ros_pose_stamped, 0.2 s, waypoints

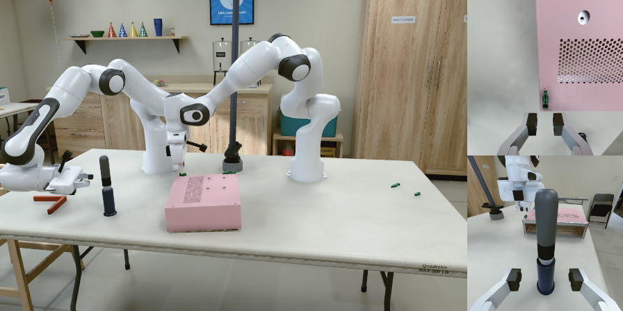R 577 -427 138, -33 94 -9, 94 33 0, 59. L 371 -140 140, -1 5 -100, 98 19 0, 20. Camera 1748 316 617, -94 -17 -29, -17 99 -1
right_pose: {position: {x: 0.5772, y: -0.4269, z: 0.1382}, orientation: {x: -0.427, y: -0.601, z: -0.392, w: 0.551}}
right_gripper: {position: 0.0592}
left_pose: {position: {x: 0.3715, y: -0.1397, z: 0.1403}, orientation: {x: -0.636, y: -0.772, z: -0.014, w: 0.020}}
left_gripper: {position: 0.0195}

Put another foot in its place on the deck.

right_pose: {position: {x: 0.5773, y: -0.4269, z: 0.1382}, orientation: {x: -0.427, y: -0.601, z: -0.392, w: 0.551}}
left_pose: {position: {x: 0.3715, y: -0.1391, z: 0.1443}, orientation: {x: -0.636, y: -0.772, z: -0.014, w: 0.020}}
